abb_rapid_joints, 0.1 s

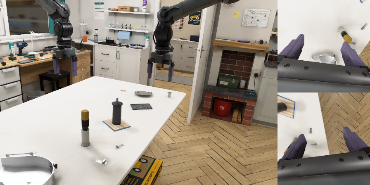R joints 74 7 -112 88 -66 -15 -1, 386 0 361, 0 0 -100, -15 -99 0, 94. L joints 44 81 -85 106 -52 -17 -76, 299 463 350, 1 0 -100, -9 -100 -1, 94. Torso joints 787. Base. Camera -679 -161 652, 92 22 -33, 26 -96 6
T_ROB_R: MoveAbsJ [74.1,6.9,-111.7,87.8,-65.9,-14.9,-0.7], vmax, fine, tool0;
T_ROB_R: g_MoveTo 94.0;
T_ROB_L: MoveAbsJ [43.7,80.8,-84.6,105.8,-52.0,-16.8,-76.4], vmax, fine, tool0;
T_ROB_L: g_MoveTo 94.0;
Set_torso [786.7];
Set_base [0.0,0.0,0.0];

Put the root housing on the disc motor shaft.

T_ROB_R: MoveAbsJ [74.1,6.9,-111.7,87.9,-65.8,-15.0,-0.7], vmax, fine, tool0;
Set_base [11.6,-8.1,5.1];
